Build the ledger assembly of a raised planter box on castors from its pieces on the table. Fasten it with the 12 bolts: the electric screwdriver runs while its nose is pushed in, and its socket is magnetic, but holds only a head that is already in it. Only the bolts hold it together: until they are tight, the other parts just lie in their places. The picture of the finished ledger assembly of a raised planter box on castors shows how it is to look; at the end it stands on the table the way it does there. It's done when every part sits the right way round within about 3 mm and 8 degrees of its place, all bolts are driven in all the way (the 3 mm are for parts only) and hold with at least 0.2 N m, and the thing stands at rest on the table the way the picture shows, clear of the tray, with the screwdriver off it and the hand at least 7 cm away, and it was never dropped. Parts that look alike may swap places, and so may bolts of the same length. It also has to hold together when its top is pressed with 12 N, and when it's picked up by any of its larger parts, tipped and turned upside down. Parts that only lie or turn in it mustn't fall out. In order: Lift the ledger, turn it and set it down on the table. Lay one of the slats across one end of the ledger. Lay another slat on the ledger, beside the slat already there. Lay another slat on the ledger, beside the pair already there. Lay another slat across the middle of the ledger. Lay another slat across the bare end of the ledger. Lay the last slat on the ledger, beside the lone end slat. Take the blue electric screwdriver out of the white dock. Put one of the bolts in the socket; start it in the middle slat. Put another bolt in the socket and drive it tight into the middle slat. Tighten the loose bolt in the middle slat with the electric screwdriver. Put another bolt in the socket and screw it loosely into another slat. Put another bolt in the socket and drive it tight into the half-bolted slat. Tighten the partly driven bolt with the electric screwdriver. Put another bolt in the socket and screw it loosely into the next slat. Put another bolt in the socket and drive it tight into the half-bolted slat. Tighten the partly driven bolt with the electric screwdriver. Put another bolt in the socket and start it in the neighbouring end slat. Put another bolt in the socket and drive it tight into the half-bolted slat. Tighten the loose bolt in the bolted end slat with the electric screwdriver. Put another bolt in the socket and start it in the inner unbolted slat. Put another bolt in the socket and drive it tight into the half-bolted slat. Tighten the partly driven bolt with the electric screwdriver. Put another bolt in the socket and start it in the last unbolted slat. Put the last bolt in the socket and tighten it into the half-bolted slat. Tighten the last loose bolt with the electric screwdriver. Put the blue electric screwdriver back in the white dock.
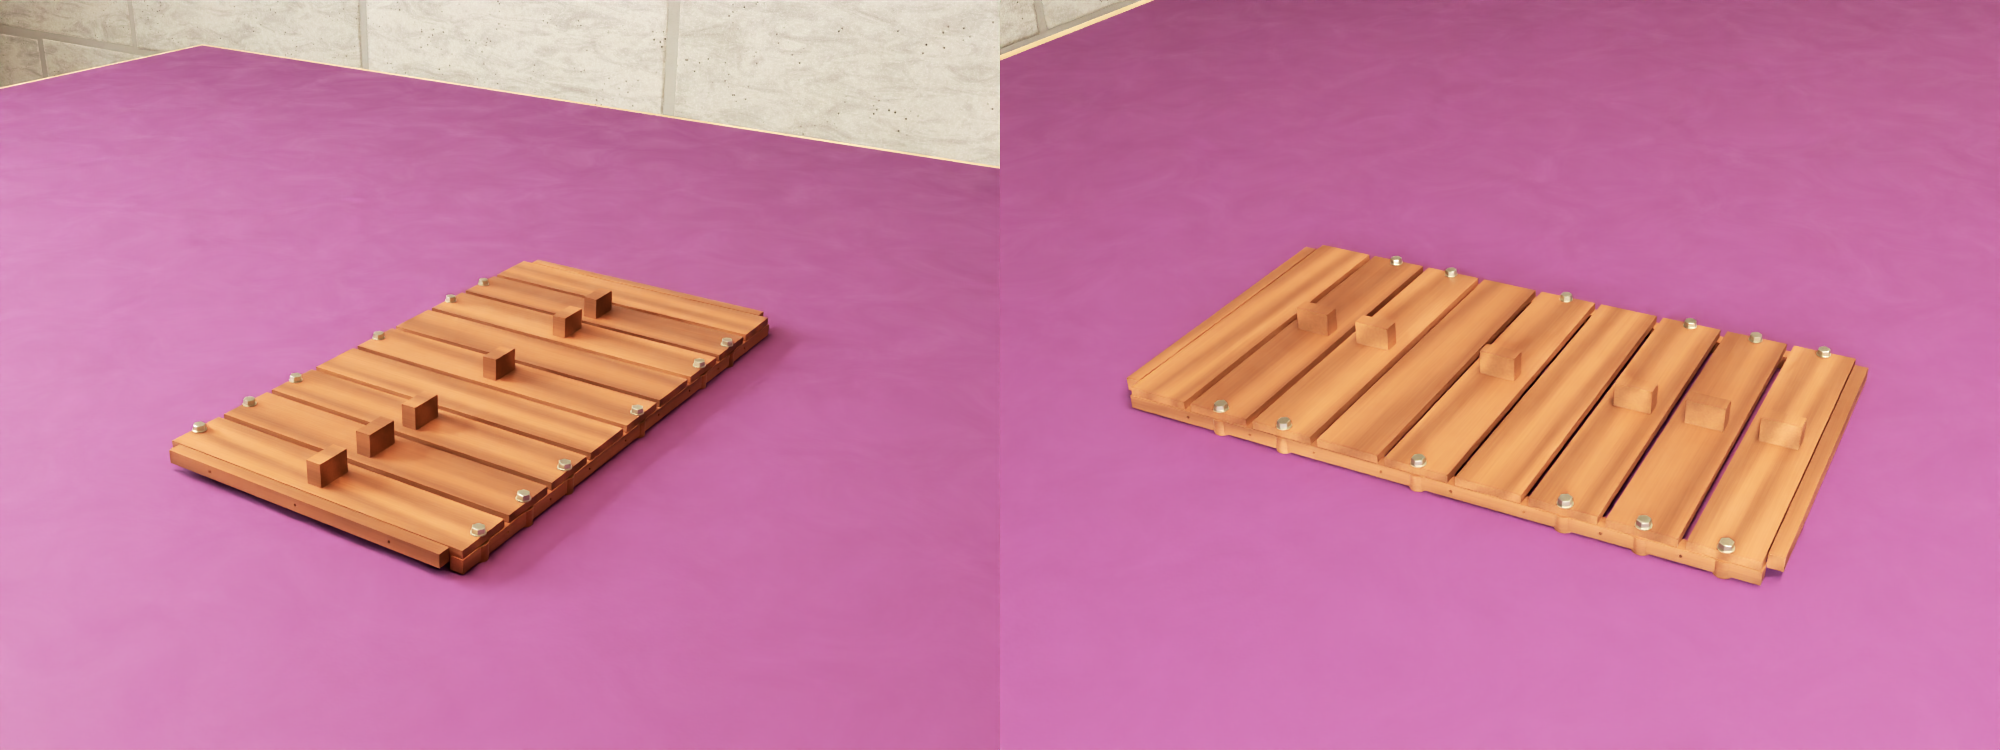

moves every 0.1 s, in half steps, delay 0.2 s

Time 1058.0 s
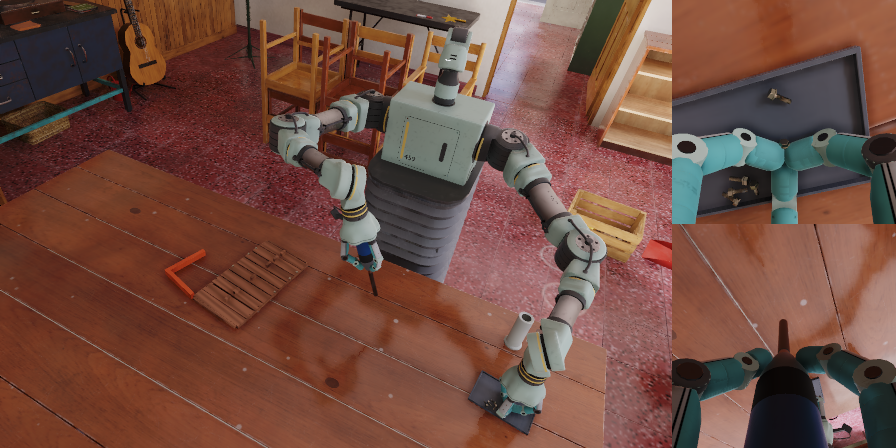C540 R536695447530595493595471515021t500482646i517509646m483508646e483645512 L625751385500600500593500463001t500509630i507496630m493496630e661673443

Rt498519490
Rt498519490 Lt500499500
Rt498519490 Lm502501499
Rt498519490
